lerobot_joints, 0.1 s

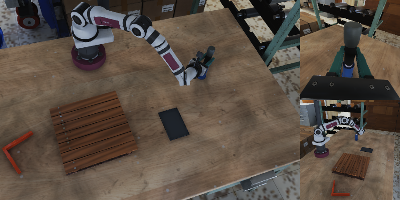R joints -41 67 67 57 86 24, 258 529 137, -52 80 -30, 84 55 -1, 30. Camera 1003 -117 1210, -47 24 -85, 32 94 8
{"j1.pos": -41.1, "j2.pos": 66.6, "j3.pos": 66.6, "j4.pos": 56.8, "j5.pos": 85.9, "j6.pos": 24.4, "grip.pos": 37}

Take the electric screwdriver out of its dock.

{"j1.pos": -41.2, "j2.pos": 66.6, "j3.pos": 66.7, "j4.pos": 56.8, "j5.pos": 85.9, "j6.pos": 24.4, "grip.pos": 0}
